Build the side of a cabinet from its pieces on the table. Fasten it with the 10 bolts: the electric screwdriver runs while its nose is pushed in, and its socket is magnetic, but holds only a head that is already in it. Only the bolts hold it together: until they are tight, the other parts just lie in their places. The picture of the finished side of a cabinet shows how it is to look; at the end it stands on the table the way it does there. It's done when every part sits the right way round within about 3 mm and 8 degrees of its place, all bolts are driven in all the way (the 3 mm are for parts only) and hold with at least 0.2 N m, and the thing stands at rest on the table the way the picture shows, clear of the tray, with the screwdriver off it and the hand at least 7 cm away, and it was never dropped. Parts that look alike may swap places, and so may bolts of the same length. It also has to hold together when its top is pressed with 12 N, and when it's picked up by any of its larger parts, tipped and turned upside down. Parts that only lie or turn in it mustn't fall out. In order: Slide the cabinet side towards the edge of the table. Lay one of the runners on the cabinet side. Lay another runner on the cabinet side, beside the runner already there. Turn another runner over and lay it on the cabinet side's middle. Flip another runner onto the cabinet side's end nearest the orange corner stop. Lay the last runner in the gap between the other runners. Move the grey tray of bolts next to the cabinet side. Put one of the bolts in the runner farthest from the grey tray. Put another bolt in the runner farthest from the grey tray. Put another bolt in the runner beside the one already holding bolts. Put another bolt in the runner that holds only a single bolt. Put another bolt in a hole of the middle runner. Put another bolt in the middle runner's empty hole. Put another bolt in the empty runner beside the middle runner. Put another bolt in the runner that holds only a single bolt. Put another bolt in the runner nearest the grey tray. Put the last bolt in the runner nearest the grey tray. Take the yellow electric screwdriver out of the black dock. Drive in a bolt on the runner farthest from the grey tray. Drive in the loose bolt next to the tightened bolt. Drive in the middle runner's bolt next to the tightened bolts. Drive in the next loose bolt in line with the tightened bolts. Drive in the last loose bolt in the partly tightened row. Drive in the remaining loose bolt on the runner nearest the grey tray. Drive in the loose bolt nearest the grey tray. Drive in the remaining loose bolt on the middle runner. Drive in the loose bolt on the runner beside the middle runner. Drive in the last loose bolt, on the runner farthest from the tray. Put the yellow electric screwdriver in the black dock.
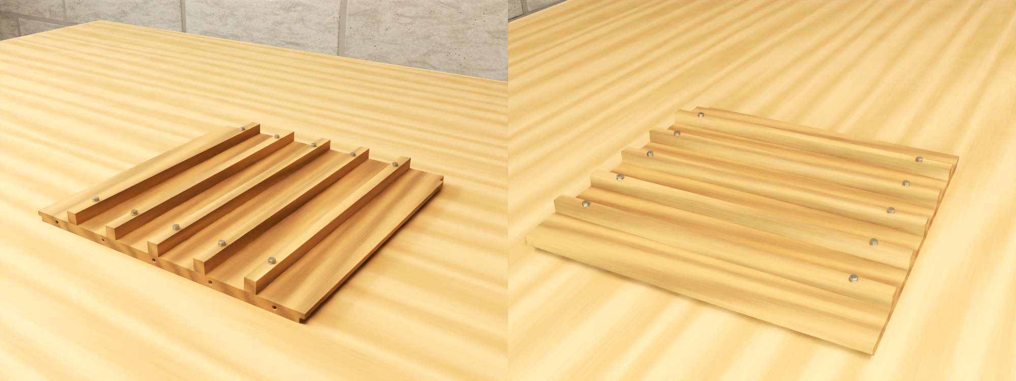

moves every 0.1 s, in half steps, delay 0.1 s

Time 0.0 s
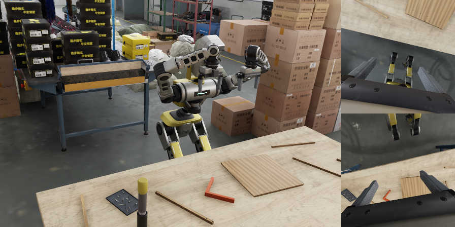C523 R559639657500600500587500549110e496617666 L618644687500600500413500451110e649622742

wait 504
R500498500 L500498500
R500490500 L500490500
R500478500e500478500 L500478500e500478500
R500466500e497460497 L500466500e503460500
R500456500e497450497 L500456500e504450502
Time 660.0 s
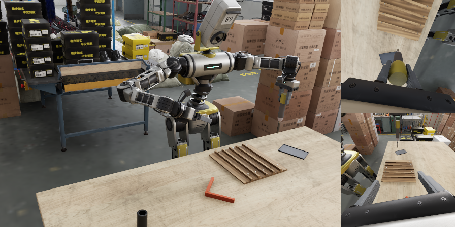C523 R544647581577546545558480421100e456628612 L657648648500600501449499586036e680612713

R465498504500508500500 L484496471
R480500502 L492498483499504501500
R491500503500502500500e493500507 L497498491
L499498499500502500500e500498497
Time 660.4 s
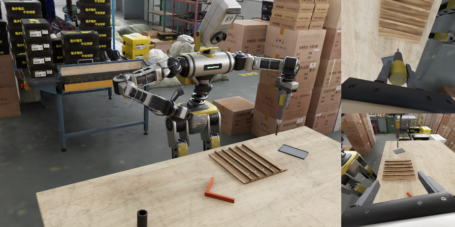C523 R537647582579546541554480418100e450622617 L654648642500600500453499589036e679613706

hold
L500496500
hold
hold
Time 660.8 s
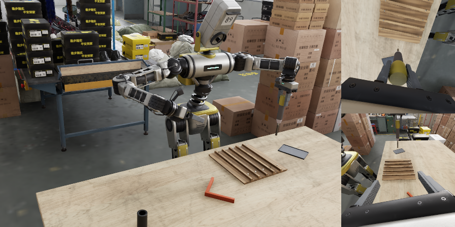C523 R537647582579546540553480418100e449622617 L654648642500600500454499589036e679613706

hold
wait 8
R501500501500500500494 L499498499
R510506504 L499498487
R522516512500500503480 L498502472
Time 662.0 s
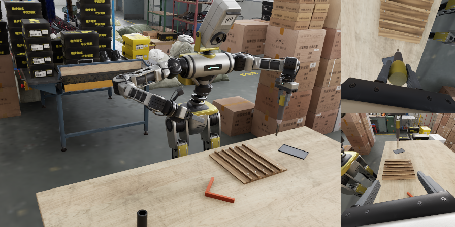C523 R538647582579546540553480418094e450623617 L654648641500600500454499589036e679613705

R541534519500502508500 L490506446
R556548527500504511480 L485510423e485496429
R566558531500504511500 L485514409
R571564531500504511480 L485520406
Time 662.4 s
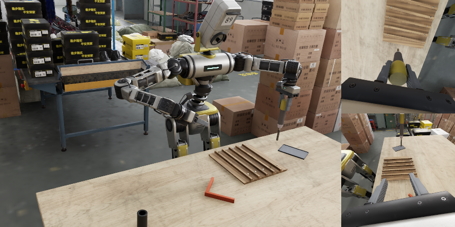C523 R547655587577551539553484417057e452627615 L652650628499600501454499589036e677613695

R576564533500502511500 L482526403
R574564534501502513481 L477530406
R570566533501504513500 L456526420e456502428
R566568531500504511489 L436518434
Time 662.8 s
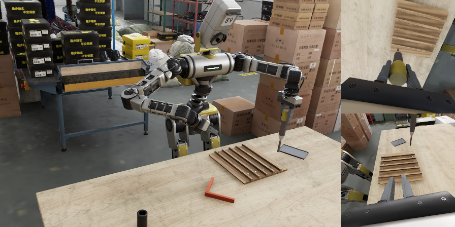C523 R564670594572558538553489416018e461637610 L647656607499600501454499589036e669614677

R563570531498504513500 L422510445
R559574530500504514495 L415508452
R559576530501504513500 L413506453
R559576530500504511500 L413504453
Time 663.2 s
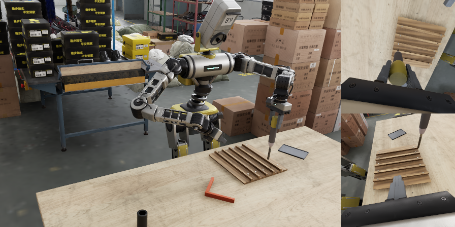C523 R580688602567565536551495414000e475649606 L627659594500600501454499589036e655615659

R556574529498504513500 L415502452e430492448
R552572528498504513500e558528497 L419502453
R541572522500502508500 L434502460e437492463
R529570513500502506500 L454502472
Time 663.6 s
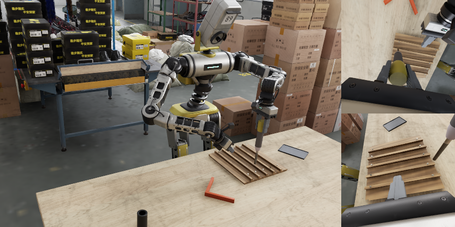C523 R590703607562571535550499413000e485654606 L612661585500600501454499589036e643614651

R517556506498502504500 L473496484
R506546503 L487500495
R500536500
R499526501
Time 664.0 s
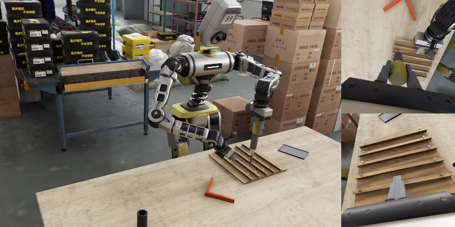C523 R593714608560572534549500413000e492659608 L607661582500600500454500589036e636613647

R500518500
R500514500
R500510500
R500510500
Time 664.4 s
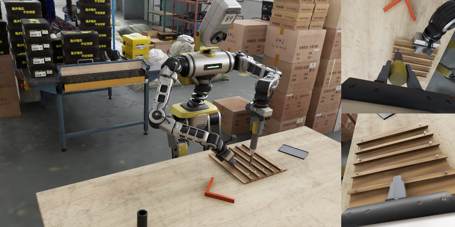C523 R593717608561572534549499413000e493661609 L606660582500600500454500589036e636613647

hold
hold
hold
hold
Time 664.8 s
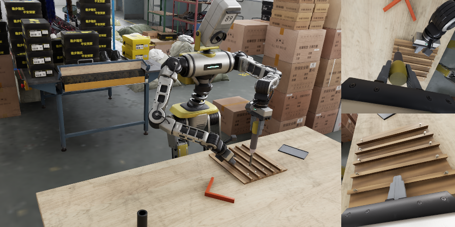C523 R593717608561571534549500413000e493661610 L606660582500600500454500589036e636614647

hold
hold
hold
hold
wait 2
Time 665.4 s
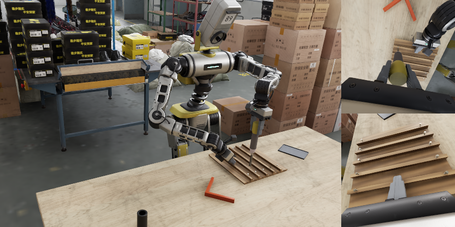C523 R593717608561571534549500413000e493661609 L606660582500600500454500589036e636614647

hold
hold
hold
hold
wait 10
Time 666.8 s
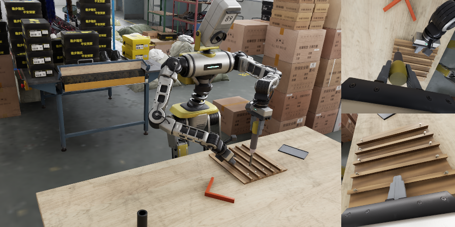C523 R593717608561571534549500413000e493661609 L606660582500600500454500589036e636614647

hold
hold
hold
hold
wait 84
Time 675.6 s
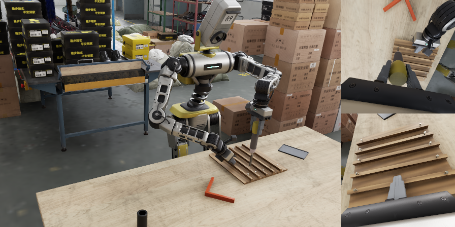C523 R593717608561571534549500413000e493661610 L606660582500600500454500589036e636613647

hold
hold
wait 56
L500502500
L499514499
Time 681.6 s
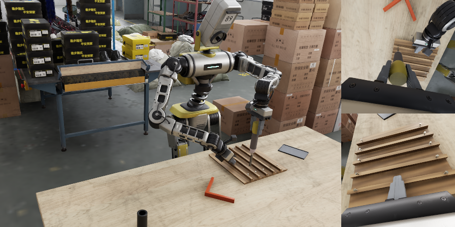C523 R593717608561571534549499413000e493661610 L606660582500600500454500589036e636613647

L499524499
L499528499
L499526499
L500522500
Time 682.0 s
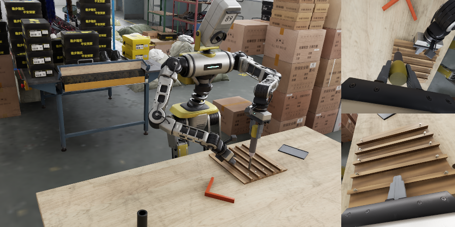C523 R593717608561571534549499413000e493661610 L606666582500600500454500589036e635616647

L500516500
L501510499
L501506499
L500506500
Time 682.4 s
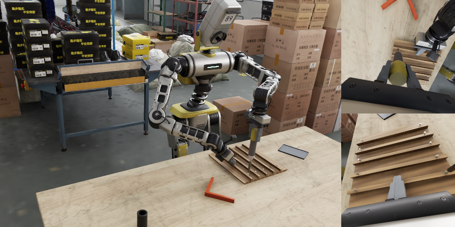C523 R593717608561571534549499413000e493661610 L606669582500600500454500589036e635618647

L500506500
L501506499
L501506499
L500506500
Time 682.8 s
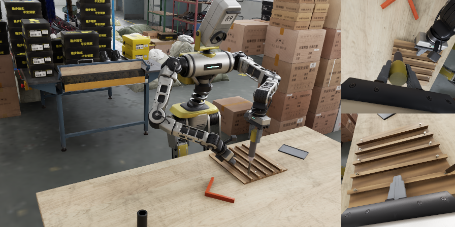C523 R593717608561571534549499413000e493661610 L606671582500600500454500589036e635619648

L500506500
L500508500
L501510499
L501510499
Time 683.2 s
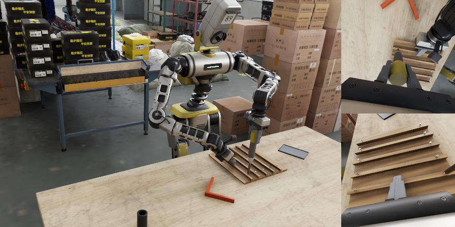C523 R593717608561572534549499413000e493661610 L606672582500600500454500589036e635620648

L501510499
L500512500
L500512500
hold
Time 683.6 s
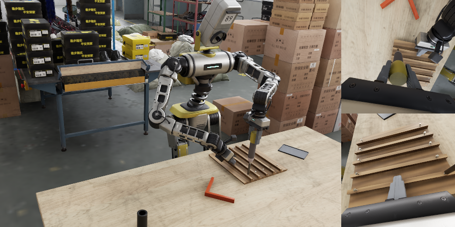C523 R593717608561571534549499413000e493661610 L606673582500600500454500589036e635620648

L503512500
hold
L501512499
L500512500
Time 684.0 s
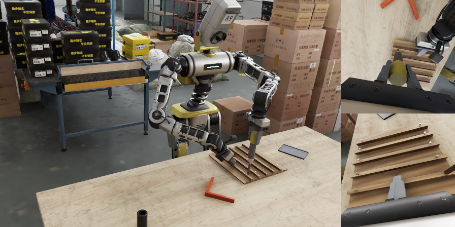C523 R593717608561572534549499413000e493661610 L606673582499600500454500589036e635620648

hold
L503514500
hold
hold
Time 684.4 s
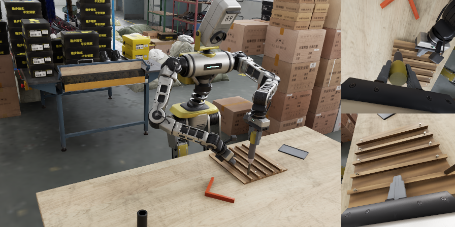C523 R593717608561572534549499413000e493661610 L606673582500600500454500589036e635621648

L501514499
hold
hold
hold
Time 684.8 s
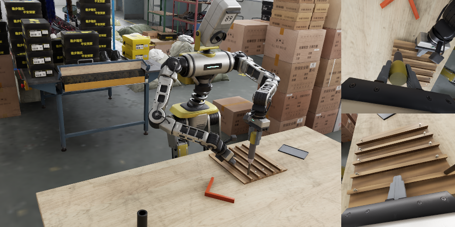C523 R593717608561571534549499413000e493661610 L606674582500600500454500589036e635621647

hold
L501514501
hold
hold
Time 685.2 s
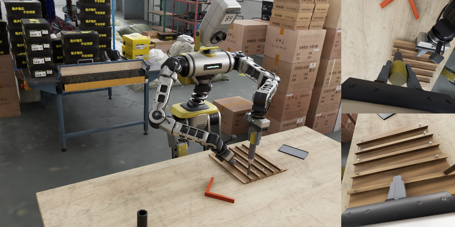C523 R594717608561571534549499413000e493661610 L606674582500600500454500589036e635621648

L501514499
hold
hold
hold
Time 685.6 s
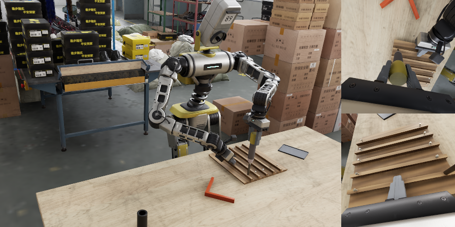C523 R594717608561571534549499413000e493661610 L606674582500600500454500589036e635621648

hold
hold
L503514500
hold
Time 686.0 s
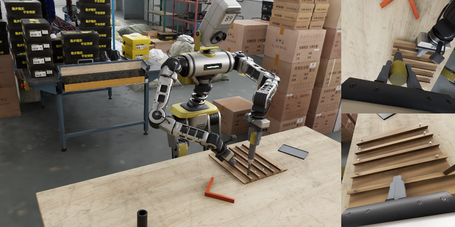C523 R594717608561571534549499413000e493661610 L606674582500600500454500589036e635621648

L501514499
hold
hold
hold
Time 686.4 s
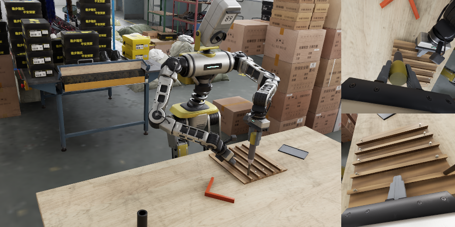C523 R594717608561571534549499413000e493661610 L606674582500600500454500589036e635621647

L501514501
hold
L501514499
L501514499
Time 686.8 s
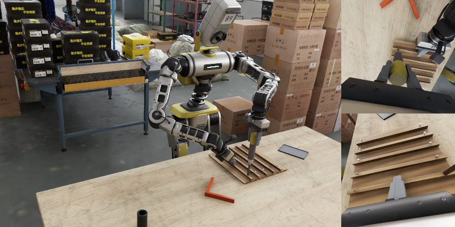C523 R594717608561571534549499413000e493661610 L606674582500600500454500589036e635621648

hold
hold
hold
hold
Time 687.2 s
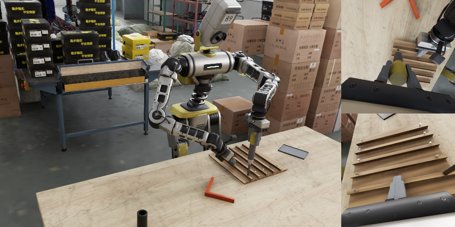C523 R594717608561571534549499413000e493661610 L606675582500600500454500589036e635621648

hold
hold
hold
hold
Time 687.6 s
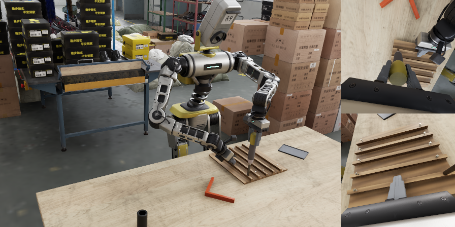C523 R594717608561571534549499413000e493661610 L606675582500600500454500589036e635621648

hold
Le440622510
hold
hold
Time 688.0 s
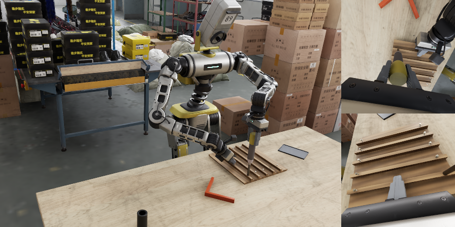C523 R594717608561572534549499413000e493661609 L605674582502600501457500590036e632626647

hold
L506512500
L501514499
hold
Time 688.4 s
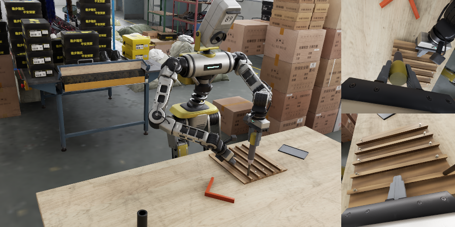C523 R594717608561572534549499413000e493661609 L606675582500600500454500589036e627636649

L501514499
L501516499
hold
hold
hold
L501514499
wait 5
Le494514506
hold
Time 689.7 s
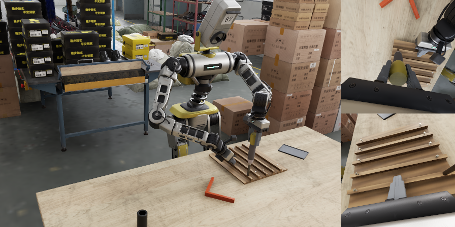C523 R594717608561572534549499413000e493661609 L606675582500600500454500589036e627636648

hold
hold
L501510499
L500504500
L500490500
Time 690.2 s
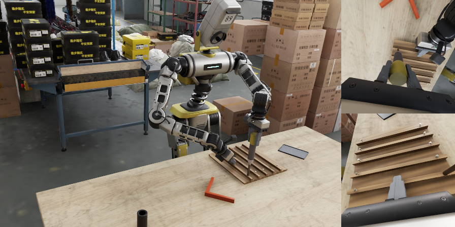C523 R594717608561571534549499413000e493661609 L606675582500600500454500589036e626637649

L501480499
L511470503
L522460512
R500502503 L538460519e546482511
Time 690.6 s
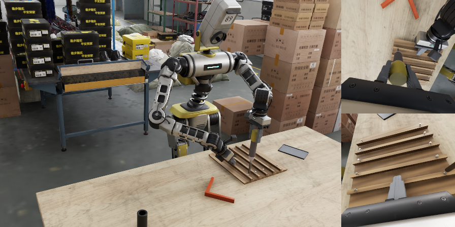C523 R594717608561571534549499413000e493661609 L607670582500600500454500589036e627635648

R501494504 L548464524e562474518
R519486515 L541472522
R542484524 L522482515e529484511
R548494526 L508492506
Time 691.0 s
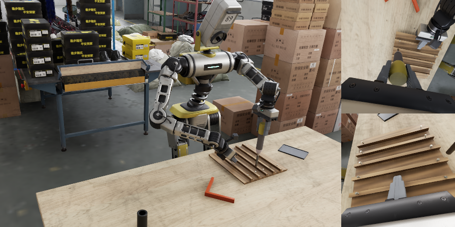C523 R598715611561572534549500413000e496661609 L616663587500600500454500589036e639631652

R542506521
R525514515 L500498500
R508516506
R500514500
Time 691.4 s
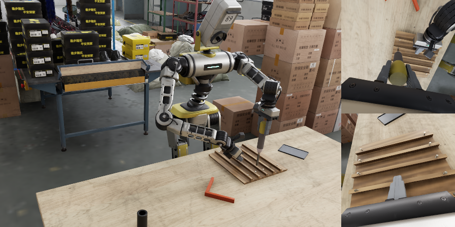C523 R604717614560572534549500413000e501663610 L616663587500600500454500589036e639630652

R500510500
hold
hold
hold
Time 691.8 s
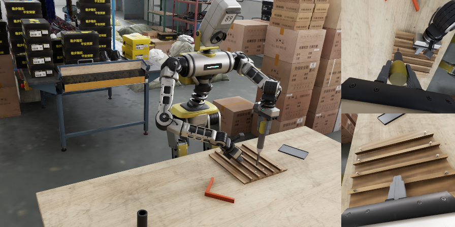C523 R604717614561572534549500413000e501663610 L616663587500600500454500589036e639630652

hold
hold
hold
hold
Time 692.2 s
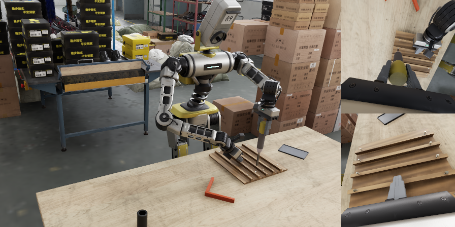C523 R604717614561572534549500413000e501663610 L616663587500600500454500589036e639630652

hold
hold
hold
hold
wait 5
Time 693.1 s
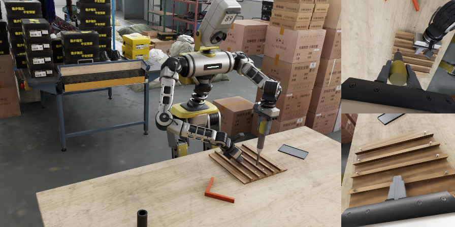C523 R604717614561572534549500413000e501663610 L616663587500600500454500589036e639630652

hold
hold
hold
hold
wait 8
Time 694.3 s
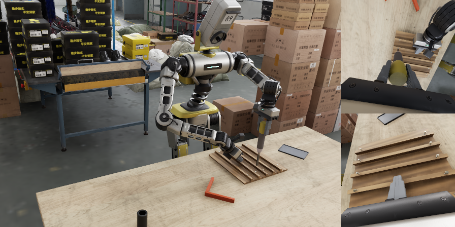C523 R604717614561572534549500413000e501663610 L616663587500600500454500589036e639630652

hold
hold
hold
hold
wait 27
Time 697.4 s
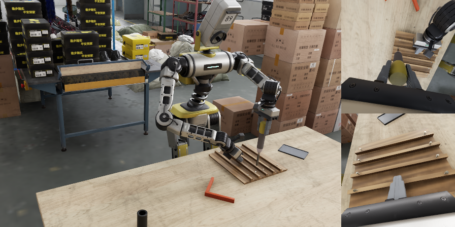C523 R604717614561572534549500413000e501663610 L616663587500600500454500589036e639630652

hold
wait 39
L501506501
L501514501
L503520500
